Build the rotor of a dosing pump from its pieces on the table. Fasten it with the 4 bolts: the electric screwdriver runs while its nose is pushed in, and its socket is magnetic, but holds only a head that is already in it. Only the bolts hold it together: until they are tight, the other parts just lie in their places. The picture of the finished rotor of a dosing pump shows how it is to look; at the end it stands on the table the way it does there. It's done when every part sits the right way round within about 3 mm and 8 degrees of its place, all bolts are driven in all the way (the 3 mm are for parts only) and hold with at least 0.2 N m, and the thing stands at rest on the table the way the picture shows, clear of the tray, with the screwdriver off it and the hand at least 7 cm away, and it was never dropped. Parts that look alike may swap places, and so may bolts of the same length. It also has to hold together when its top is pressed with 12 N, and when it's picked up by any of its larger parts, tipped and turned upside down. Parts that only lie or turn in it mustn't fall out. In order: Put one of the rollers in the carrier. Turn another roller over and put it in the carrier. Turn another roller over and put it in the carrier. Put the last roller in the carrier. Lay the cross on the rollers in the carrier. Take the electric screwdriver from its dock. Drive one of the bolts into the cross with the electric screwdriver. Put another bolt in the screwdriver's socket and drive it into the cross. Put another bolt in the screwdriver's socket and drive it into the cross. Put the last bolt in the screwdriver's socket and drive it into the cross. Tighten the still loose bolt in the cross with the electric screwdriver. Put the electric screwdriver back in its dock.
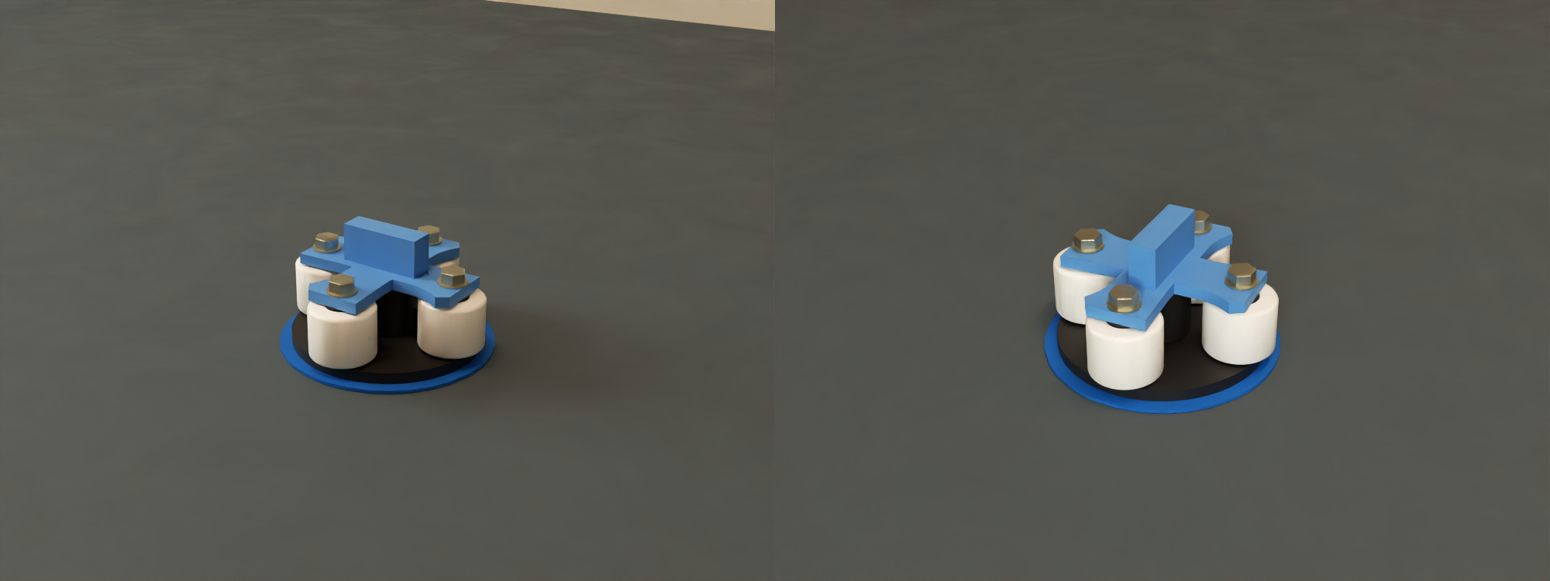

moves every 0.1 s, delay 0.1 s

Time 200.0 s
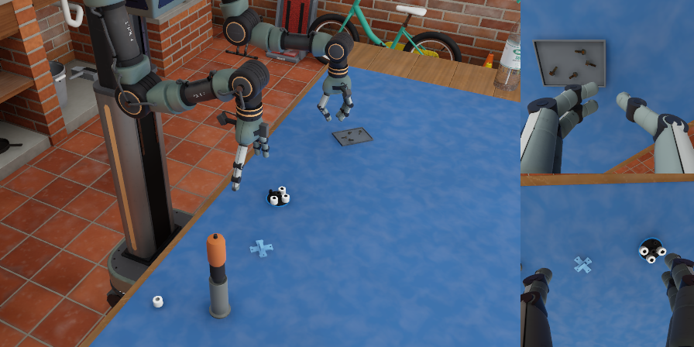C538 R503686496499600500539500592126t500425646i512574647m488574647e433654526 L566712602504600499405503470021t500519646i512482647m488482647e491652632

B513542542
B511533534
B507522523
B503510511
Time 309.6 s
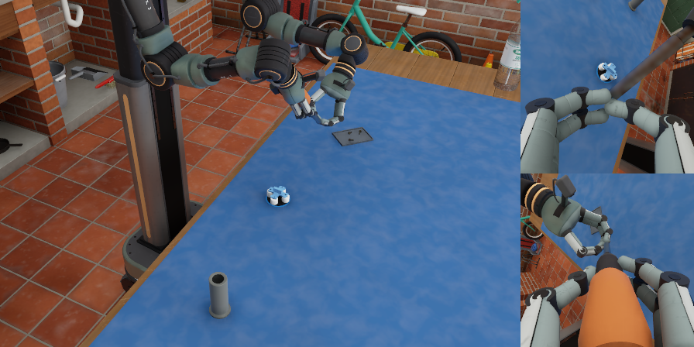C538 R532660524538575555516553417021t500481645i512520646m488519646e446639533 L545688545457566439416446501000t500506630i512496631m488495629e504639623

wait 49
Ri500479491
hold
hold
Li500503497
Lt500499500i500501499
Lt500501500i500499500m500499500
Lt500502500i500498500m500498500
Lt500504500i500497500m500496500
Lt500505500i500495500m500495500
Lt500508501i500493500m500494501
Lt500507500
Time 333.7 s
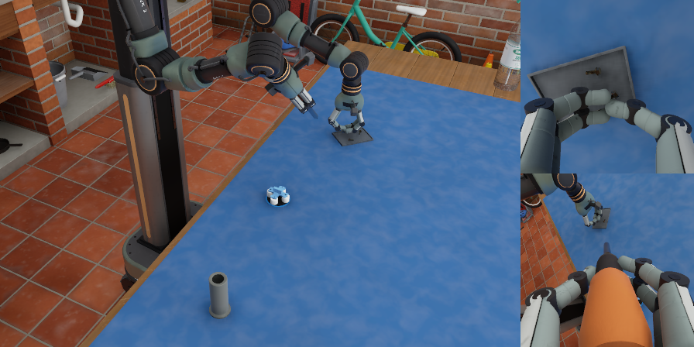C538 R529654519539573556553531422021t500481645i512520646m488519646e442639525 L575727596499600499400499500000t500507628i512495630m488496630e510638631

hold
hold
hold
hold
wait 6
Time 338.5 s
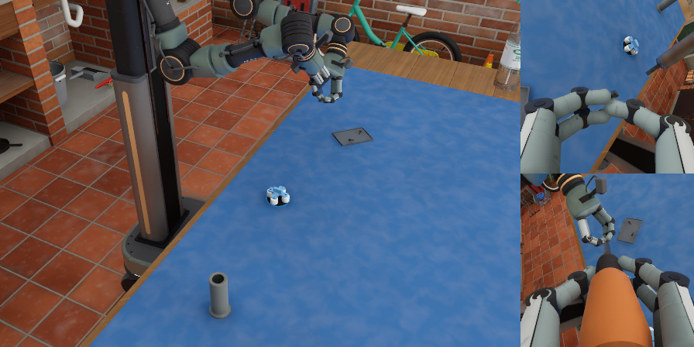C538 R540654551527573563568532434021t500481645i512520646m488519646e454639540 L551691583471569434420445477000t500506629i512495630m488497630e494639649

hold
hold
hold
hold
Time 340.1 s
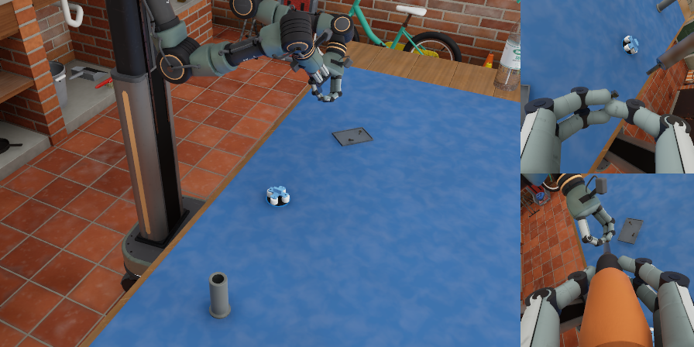C538 R540654552527573563568531434021t500481645i512520646m488519646e454639541 L550691583471569434420445477000t500506629i512495630m488497630e494639650

hold
hold
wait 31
R498499500499500500500
R494504494495500502500
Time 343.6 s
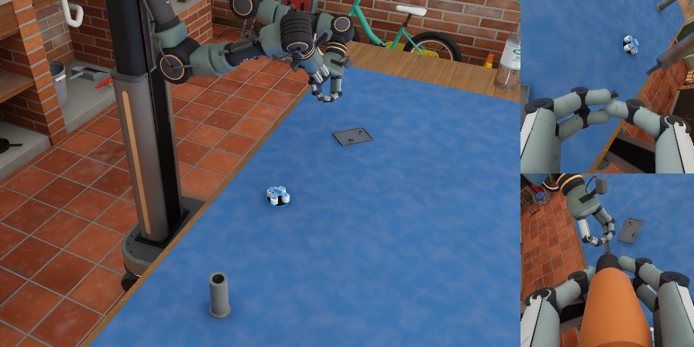C538 R540654552527573563568531434021t500481645i512520646m488519646e454639541 L550691583471569434420445477000t500506629i512495630m488497630e494639650

R489511486490500504500
R483519477484500505500
R479524471480500507500
R476528468478500508500
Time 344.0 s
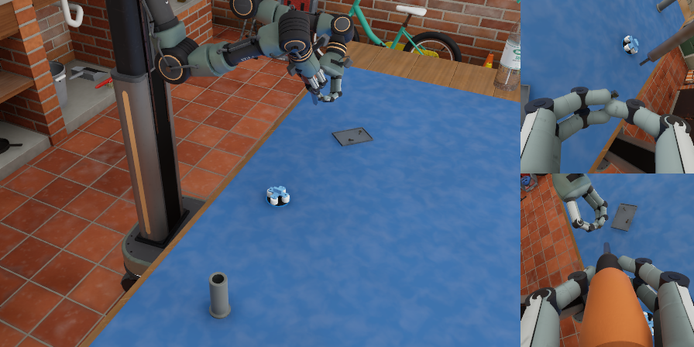C538 R536659546524582553567526430021t500481645i512520646m488519646e452640541 L550691583471569434420445477000t500506629i512495630m488497630e494639650

R477528468478500508500
R477528468477500508500
R478528468477500508500
R481530471479500508500
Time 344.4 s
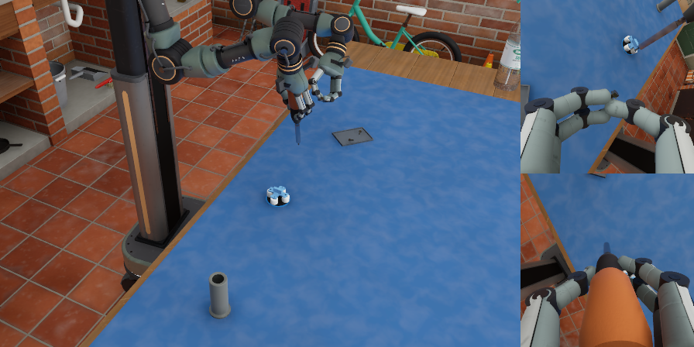C538 R526672532513596524565510425021t500481645i512520646m488519646e448641544 L550691583471569434420445477000t500506629i512495630m488497630e494639650

R483531475482500507500
R488526485488500504500
R494519494494500502500
R498509500
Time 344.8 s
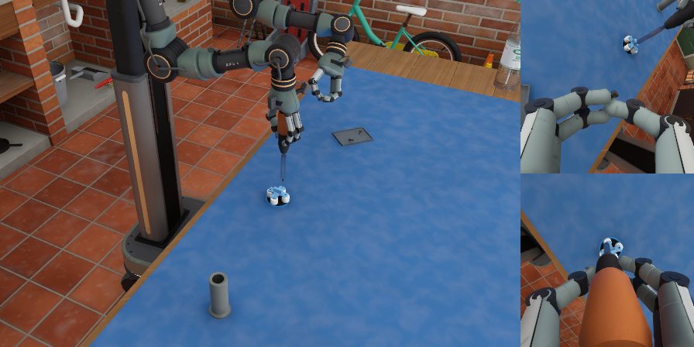C538 R519684521504600500565498424021t500481645i512520646m488518646e444642548 L550691583471569434420445477000t500506629i512495630m488497630e494639650

hold
hold
hold
hold
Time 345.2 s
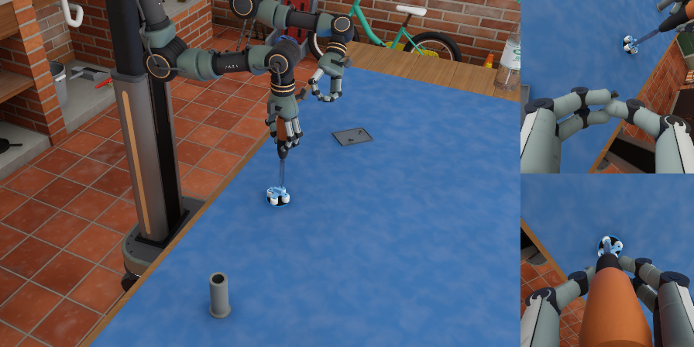C538 R519687521503600499565497424021t500481645i512520646m488518646e444642549 L550691583471569434420445477000t500506629i512495630m488497630e494639650

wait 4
Li500504498
hold
hold
hold
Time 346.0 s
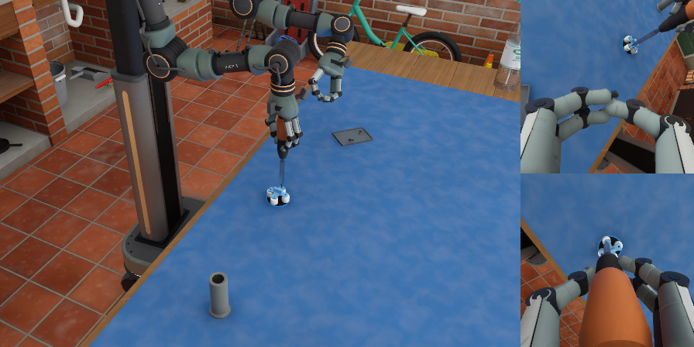C538 R519687521503600499565497424021t500481645i512520646m488518646e444642549 L550691583471569434420445477000t500506629i512496630m488497630e494639650

hold
hold
hold
hold
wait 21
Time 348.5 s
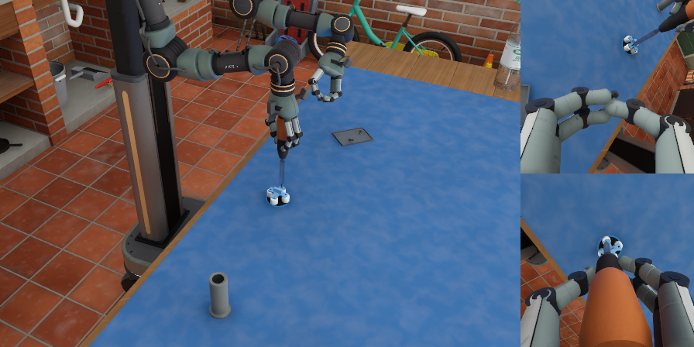C538 R519687521503600499565497424021t500481645i512520646m488518646e444642549 L550691583471569434420445477000t500506629i512496630m488497630e494639650

hold
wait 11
R500499501
hold
R501500502
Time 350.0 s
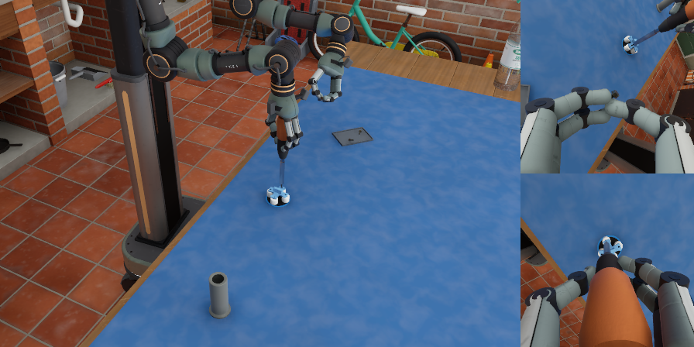C538 R519687521503600499565497424021t500481645i512520646m488518646e444642549 L550691583471569434420445477000t500506629i512496630m488497630e494639650

hold
R500499501
R499499500
hold
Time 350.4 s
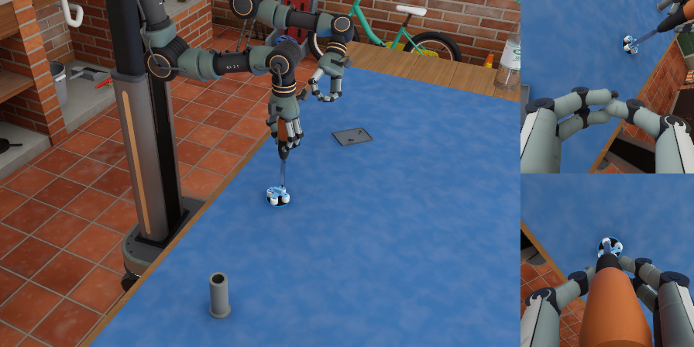C538 R520688521503600499565497424021t500481645i512520646m488518646e444642550 L550691583471569434420445477000t500506629i512496630m488497630e494639650

R498499501
R499499501
R499500501t500523490
hold
R499498500
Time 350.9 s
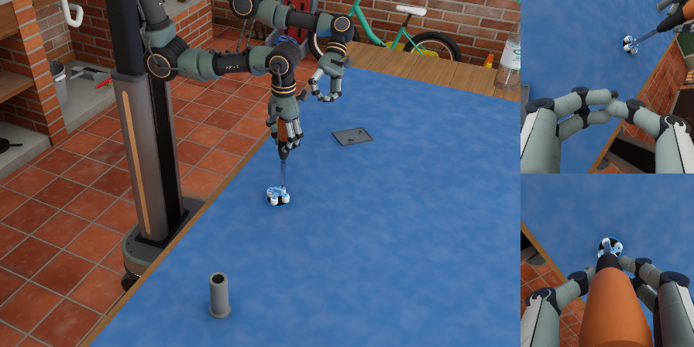C538 R520688521503600498565497424021t500481645i512520646m488518646e444642550 L550691583471569434420445477000t500506629i512496630m488497630e494639650

R499498501
hold
hold
hold
Li500504497
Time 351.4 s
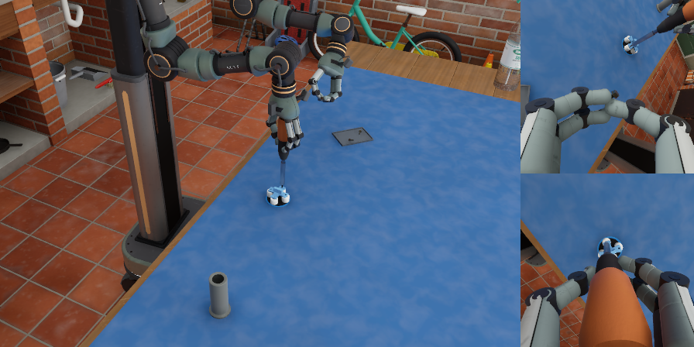C538 R520688521503600499565497424021t500481645i512520646m488518646e444642550 L550691583471569434420445477000t500506629i512496630m488497630e494639650

hold
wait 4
R499497501
R499496501
R499495501
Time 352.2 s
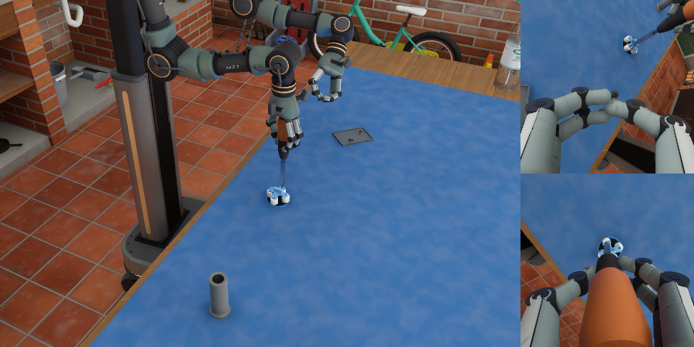C538 R520688521503600499565497424021t500481645i512520646m488518646e444642550 L550691583471569434420445477000t500506629i512496630m488497630e494639650

hold
R499497500 Lt500499500
hold
hold
R499498501
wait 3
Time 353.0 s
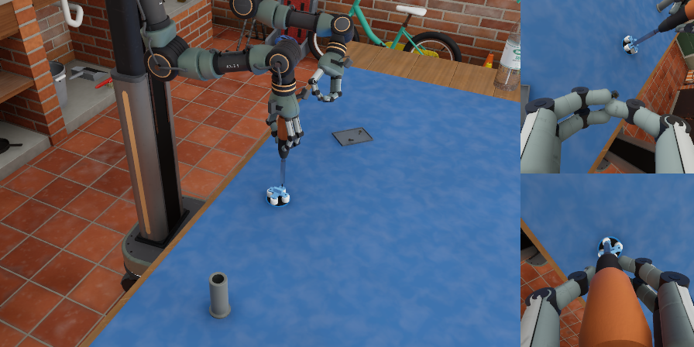C538 R520687521503600498565497424021t500481645i512520646m488518646e444642550 L550691583471569434420445477000t500506629i512496630m488497630e494639650

hold
hold
hold
hold
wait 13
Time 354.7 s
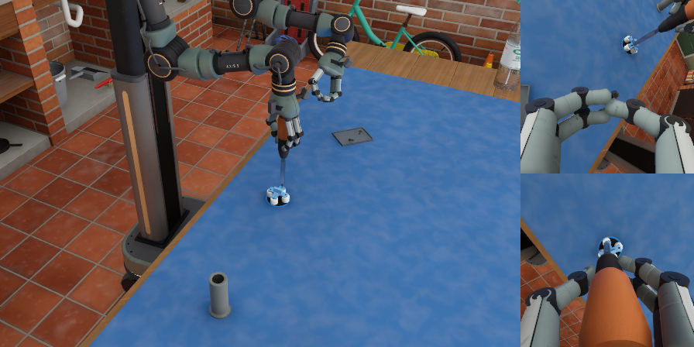C538 R520687521503600499565497424021t500481645i512520646m488518646e444642550 L550691583471569434420445477000t500506629i512496630m488497630e494639650

hold
hold
hold
hold
hold
Rm500483494
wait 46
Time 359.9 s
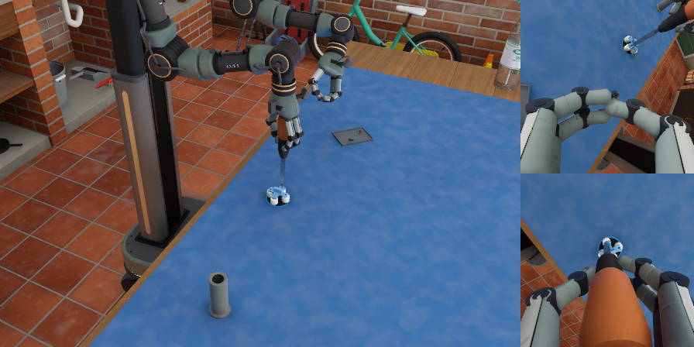C538 R520687521503600499565497424021t500481645i512520646m488518646e444642550 L550691583471569434420445477000t500506629i512496630m488497630e494639650

hold
hold
hold
hold
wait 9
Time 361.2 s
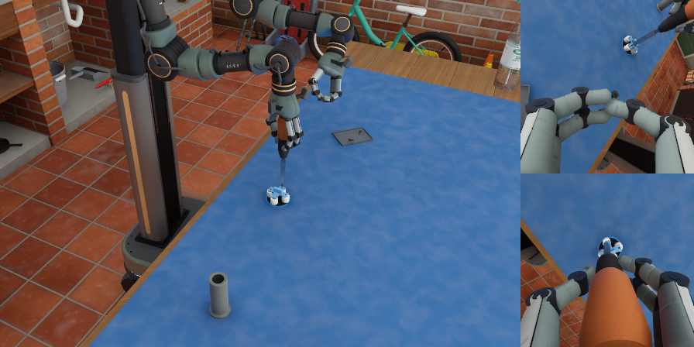C538 R520687521503600499565497424021t500481645i512520646m488518646e444642550 L550691583471569434420445477000t500506629i512496630m488497630e494639650

hold
hold
hold
hold
hold
hold
Rm500482493
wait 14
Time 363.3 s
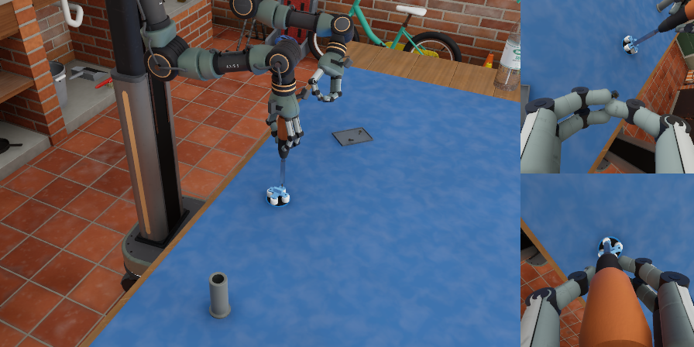C538 R520687521503600499565497424021t500481645i512520646m488518646e444642550 L550691583471569434420445477000t500506629i512496630m488497630e494639650

R499499500
hold
R499500501
hold
R499500501
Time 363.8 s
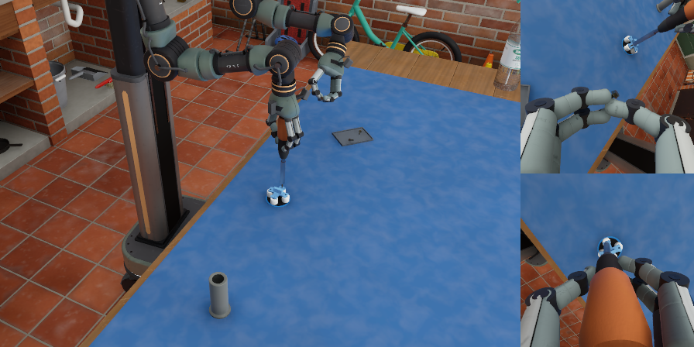C538 R520688521503600499565497424021t500481645i512520646m488518646e444642550 L550691583471569434420445477000t500506629i512496630m488497630e494639650

hold
R499499500
R499500500
hold
R499498500
hold
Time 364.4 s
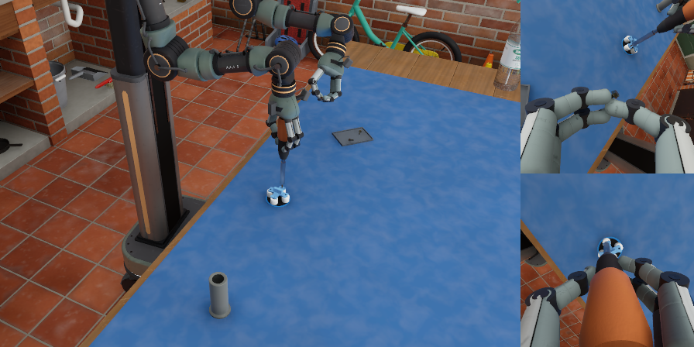C538 R520688521503600499565497424021t500481645i512520646m488518646e444642550 L550691583471569434420445477000t500506629i512496630m488497630e494639650

hold
hold
hold
hold
hold
